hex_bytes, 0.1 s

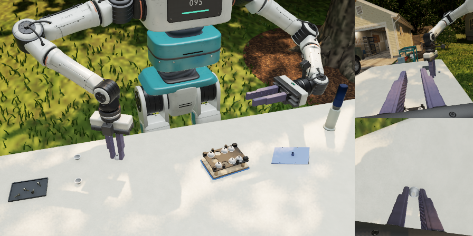R -209 789 843, 1 100 0, 97 -1 -23, 21. L 244 596 901, -93 0 -36, -36 0 93, 30. Base. Camera 831, 0 60 80, 100 0 0

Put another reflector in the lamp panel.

81E9177D180D7FC780DA0800800800800800800C4E800800800
